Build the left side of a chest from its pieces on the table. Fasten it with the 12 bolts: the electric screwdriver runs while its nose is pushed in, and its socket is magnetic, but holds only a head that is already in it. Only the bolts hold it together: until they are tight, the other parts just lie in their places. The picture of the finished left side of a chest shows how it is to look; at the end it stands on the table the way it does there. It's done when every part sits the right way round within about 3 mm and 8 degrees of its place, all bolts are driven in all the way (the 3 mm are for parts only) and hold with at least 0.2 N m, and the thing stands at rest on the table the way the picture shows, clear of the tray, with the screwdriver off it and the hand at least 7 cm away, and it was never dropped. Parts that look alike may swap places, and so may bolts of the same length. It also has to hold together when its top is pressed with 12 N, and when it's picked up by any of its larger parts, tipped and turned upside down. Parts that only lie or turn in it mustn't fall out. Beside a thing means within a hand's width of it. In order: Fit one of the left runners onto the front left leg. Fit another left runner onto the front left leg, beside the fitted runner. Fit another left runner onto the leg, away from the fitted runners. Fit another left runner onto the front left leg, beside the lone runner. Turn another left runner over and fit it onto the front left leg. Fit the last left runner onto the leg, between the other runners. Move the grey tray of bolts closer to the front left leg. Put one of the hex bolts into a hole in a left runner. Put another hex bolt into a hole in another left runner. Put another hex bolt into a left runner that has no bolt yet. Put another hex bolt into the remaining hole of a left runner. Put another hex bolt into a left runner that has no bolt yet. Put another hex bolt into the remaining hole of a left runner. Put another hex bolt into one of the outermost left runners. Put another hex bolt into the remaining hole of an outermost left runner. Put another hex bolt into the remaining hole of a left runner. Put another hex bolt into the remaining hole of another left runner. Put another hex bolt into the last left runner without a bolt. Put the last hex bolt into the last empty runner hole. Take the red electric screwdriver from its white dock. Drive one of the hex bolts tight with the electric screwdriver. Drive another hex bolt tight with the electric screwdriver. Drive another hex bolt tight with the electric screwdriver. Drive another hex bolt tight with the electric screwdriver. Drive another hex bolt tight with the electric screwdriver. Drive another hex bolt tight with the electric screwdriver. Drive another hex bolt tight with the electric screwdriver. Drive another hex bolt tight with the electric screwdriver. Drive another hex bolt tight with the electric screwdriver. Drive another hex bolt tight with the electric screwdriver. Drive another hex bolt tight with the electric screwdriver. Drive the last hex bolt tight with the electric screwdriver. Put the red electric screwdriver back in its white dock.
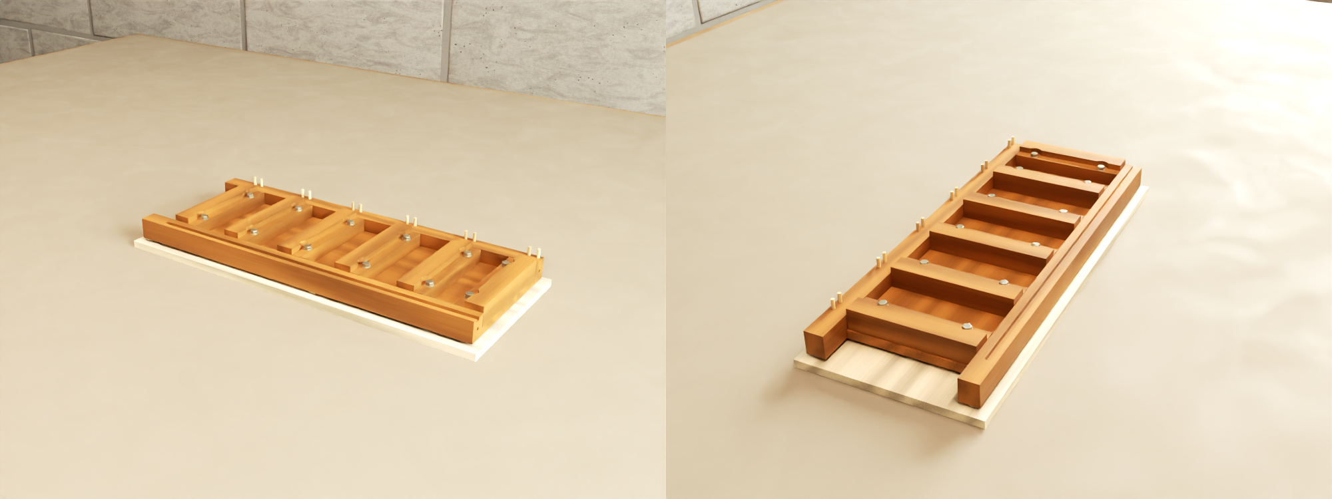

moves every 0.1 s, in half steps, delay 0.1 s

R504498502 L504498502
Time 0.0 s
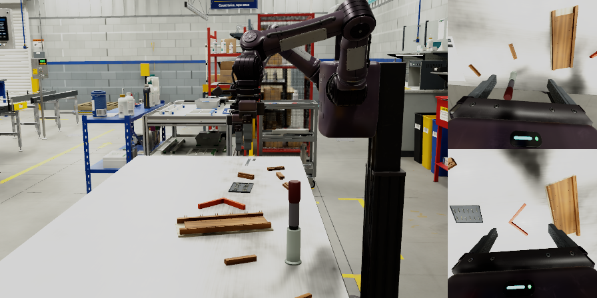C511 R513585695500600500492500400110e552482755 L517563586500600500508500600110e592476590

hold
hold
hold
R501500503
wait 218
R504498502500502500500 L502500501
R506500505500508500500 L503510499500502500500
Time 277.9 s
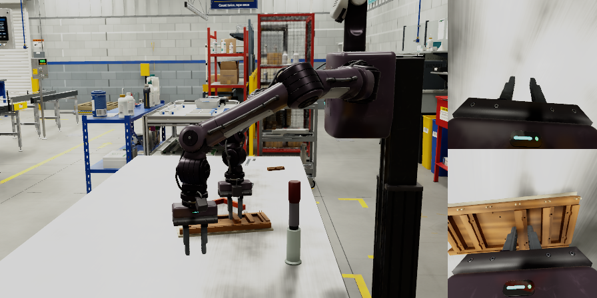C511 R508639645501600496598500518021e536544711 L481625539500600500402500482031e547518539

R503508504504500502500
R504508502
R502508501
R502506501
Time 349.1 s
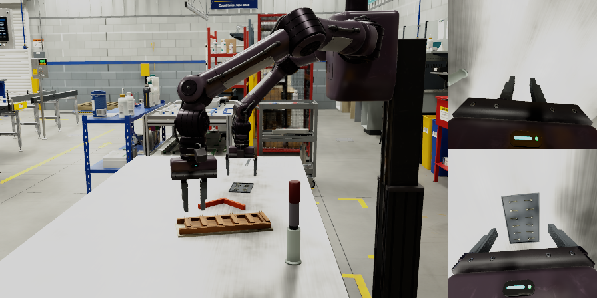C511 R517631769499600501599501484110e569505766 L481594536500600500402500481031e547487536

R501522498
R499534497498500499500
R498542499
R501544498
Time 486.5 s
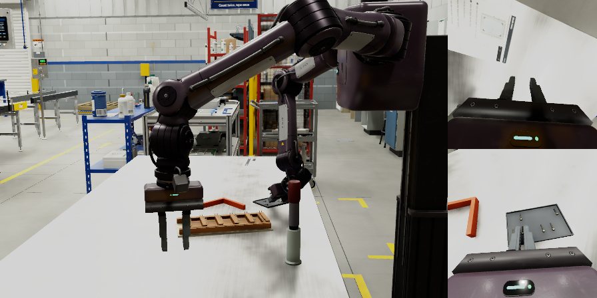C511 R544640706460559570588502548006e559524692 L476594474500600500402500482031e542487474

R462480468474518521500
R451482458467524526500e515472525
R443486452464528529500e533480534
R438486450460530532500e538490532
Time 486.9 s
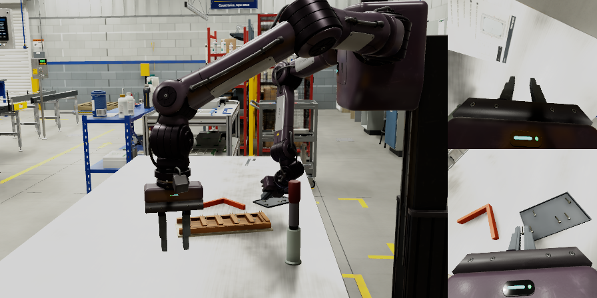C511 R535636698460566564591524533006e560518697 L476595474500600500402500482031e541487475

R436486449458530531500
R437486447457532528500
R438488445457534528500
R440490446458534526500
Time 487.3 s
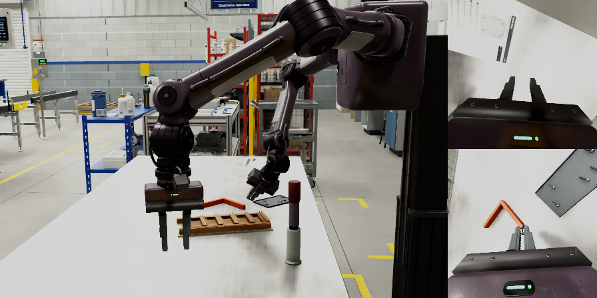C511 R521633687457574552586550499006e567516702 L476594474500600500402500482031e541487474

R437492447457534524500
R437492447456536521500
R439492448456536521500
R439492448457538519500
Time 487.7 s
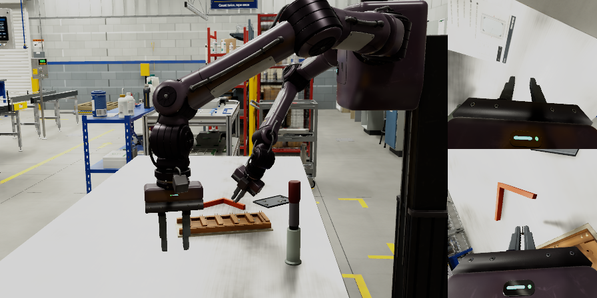C511 R506631675455581539570558459006e568520701 L476594474500600500402500482031e541487474

R440492446456538517500e485522480
R441494447457538515500
R440494449455540514500
R442498450454540511500
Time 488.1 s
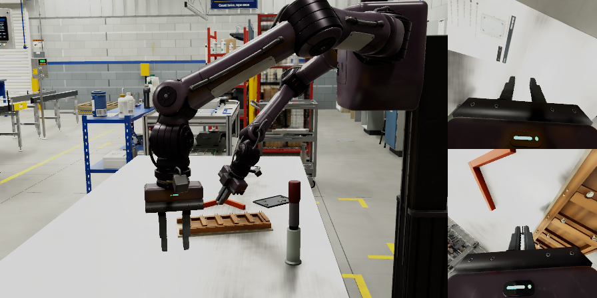C511 R492629663453585525545547424006e566525698 L476594474500600500402500482031e542487474

R440500451457538510500
R443502452460536509500
R449504458463534507500
R459506465469528505500e479520465
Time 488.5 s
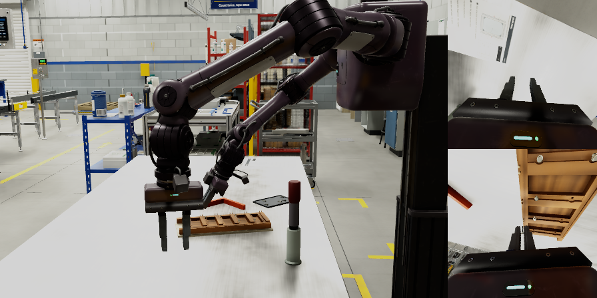C511 R480630653452587512518523405006e564532691 L476594474500600500402500482031e542487474

R471506473477520502500
R481506484486512502500
R493506492493506501500
R498504499
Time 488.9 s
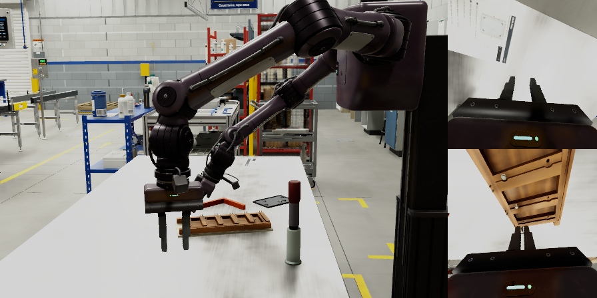C511 R471632646451587503498502400006e561535685 L476595474500600500402500482031e542487474

R502500501499500502500
hold
hold
hold
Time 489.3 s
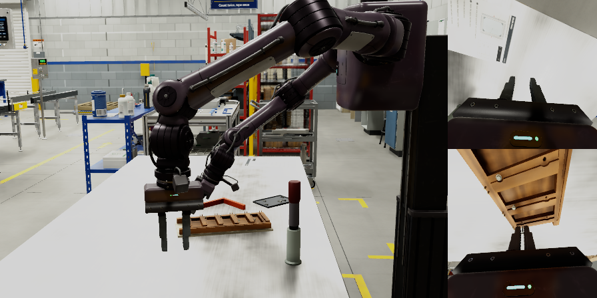C511 R470632645450587502497501400006e561536685 L476594474500600500402500482031e542487474

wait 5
R501502503
R501506503
R503510504
R503510504
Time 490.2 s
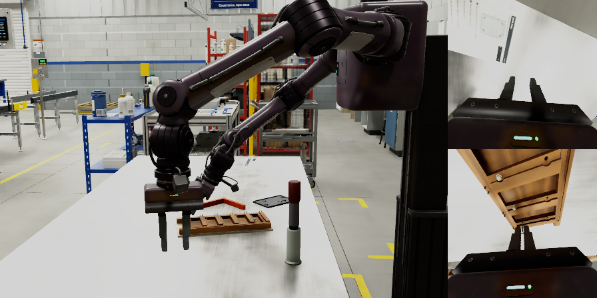C511 R470633645450587502497501400006e561536685 L476594474500600500402500482031e542487474

R504510502
R504510502
R502506501
R501502503
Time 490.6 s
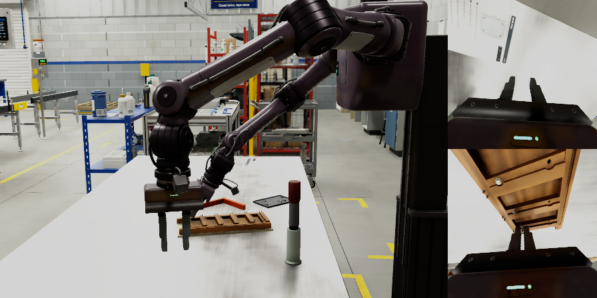C511 R470636646450587502497501400006e561537683 L476594474500600500402500482031e542487474

R499500502
R500500500
hold
R503498499
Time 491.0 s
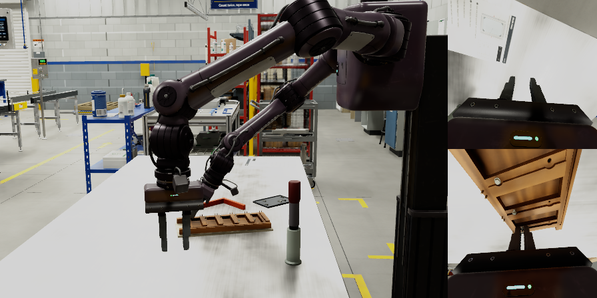C511 R470636645450587502497501400006e560537683 L476594474500600500402500482031e542487474

R503500499
R504502502
hold
hold
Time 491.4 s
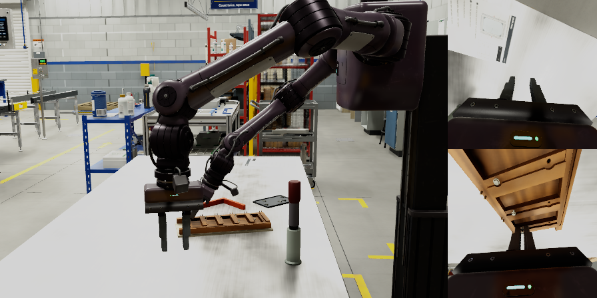C511 R470637645450587502497501400006e560537683 L476595474500600500402500482031e542487474

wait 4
R501502503
R501506503
R502508501
R502506501500500500515
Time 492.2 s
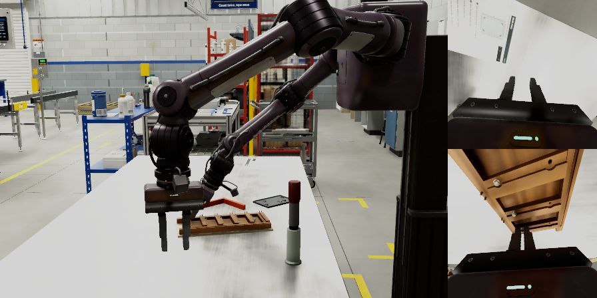C511 R470637645450587502497501400006e560538682 L476594474500600500402500482031e542487474

R504502502498500499505
hold
hold
hold
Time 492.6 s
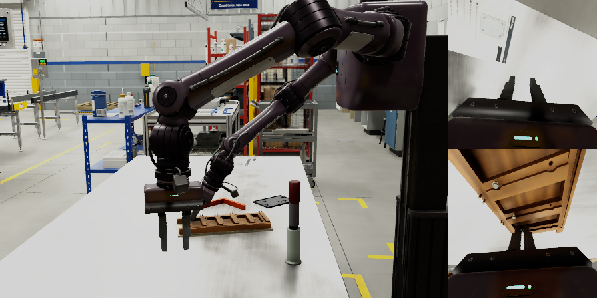C511 R470638645451587502497500400006e560538682 L476595474500600500402500482031e542487474

hold
hold
hold
hold
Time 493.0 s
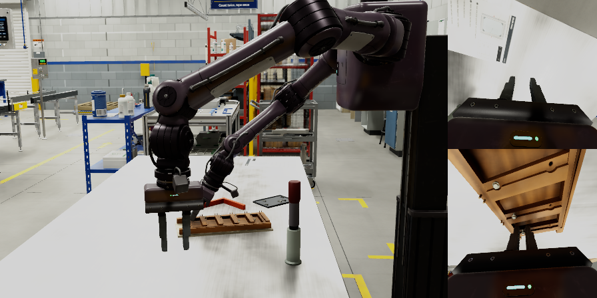C511 R470638645451587502497500400011e560538682 L476595474500600500402500482031e542487474

hold
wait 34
R502496501
R502492501
R501486503
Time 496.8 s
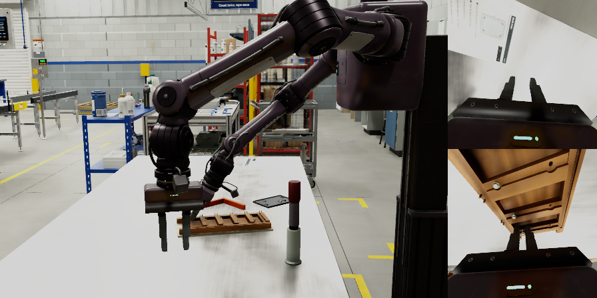C511 R470638645451587502497500400011e560538682 L476595474500600500402500482031e542487474

R505482504502500501500
R510480507506496501500
R518480513512490499500
R532482522518482500500
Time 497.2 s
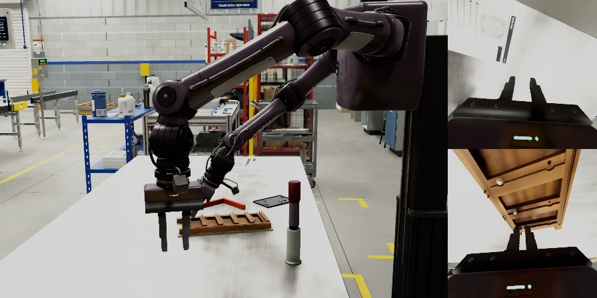C511 R470635646451587502498501400011e561537684 L476595474500600500402500482031e542487474

R543484530525474499500
R550490540534466499500e506472529
R554494544541462498500
R562496546543460494500
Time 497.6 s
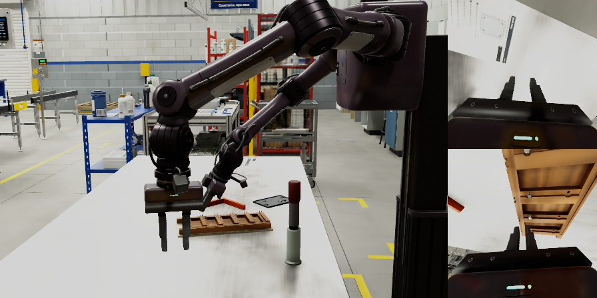C511 R478632651450586509514518403011e564531691 L476594474500600500402500482031e542487474

R567496546544458492500
R566496548546458493500
R568500547545460491500
R568502547546462489500e500474513
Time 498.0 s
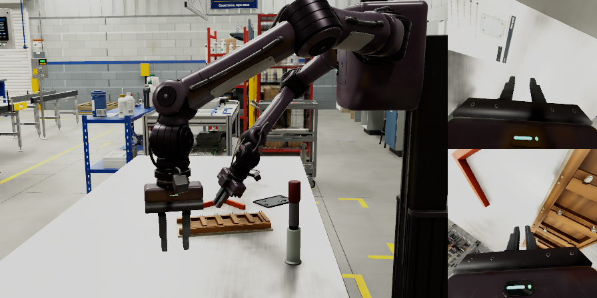C511 R493631662449583523548549427011e567525698 L476594474500600500402500482031e542487474

R567504546546460487500
R563504549545460484500
R565504549544462483500
R565504549545464482500
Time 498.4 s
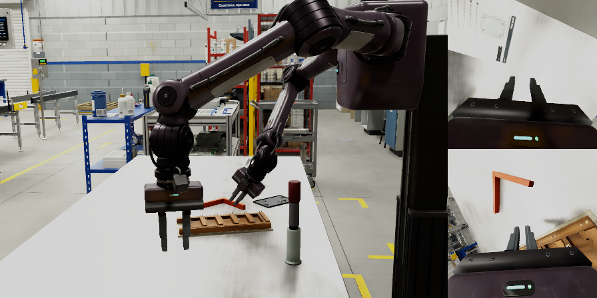C511 R508632672449578536571562466011e568519701 L476594474500600500402500482031e541487475

R565504549547464481500
R566506548545464480500e496500498
R568508547546466478500e504508500
R573510547547468476500
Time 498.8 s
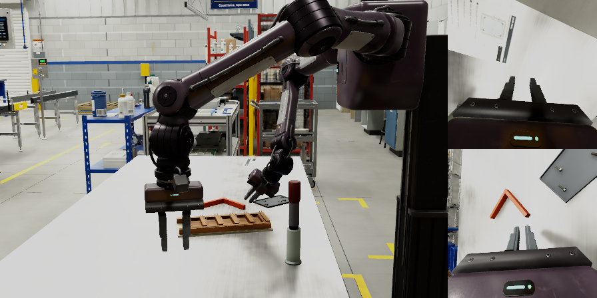C511 R522633683448571547583554509011e566516702 L476594474500600500402500482031e541487475

R567510546545468475500e485510486
R558510541541472475500e507524495
R554512535536476477500e529536501
R543512530528482483500e528534498
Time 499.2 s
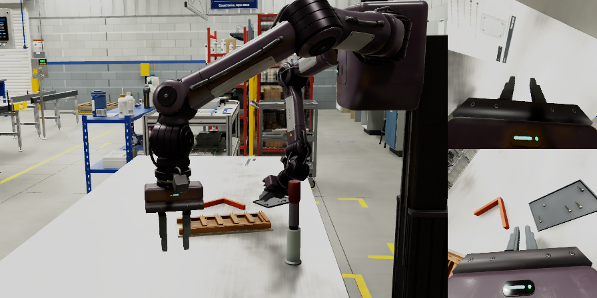C511 R537635692449563558585529544011e565519700 L476595474500600500402500482031e541487474

R532510522521486488500e516528494
R519508511512492493500
R511506505506496496500
hold
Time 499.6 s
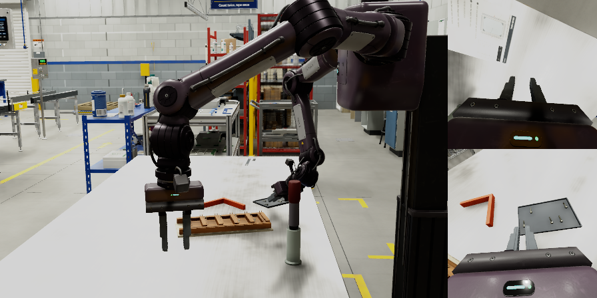C511 R544638697449559563582511556011e569525699 L476594474500600500402500482031e541487474

hold
hold
hold
hold
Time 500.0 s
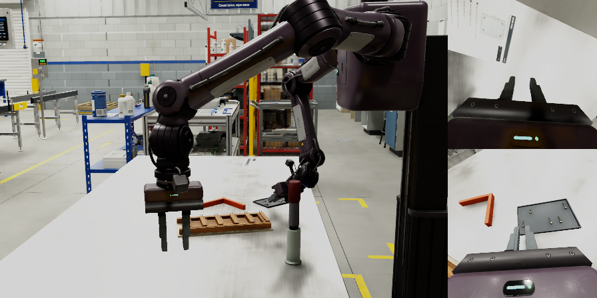C511 R544638697449558563581510557011e568526698 L476594474500600500402500482031e541487475

hold
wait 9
R501500503
R496502509500498500500e511502505
R492506516500496500500
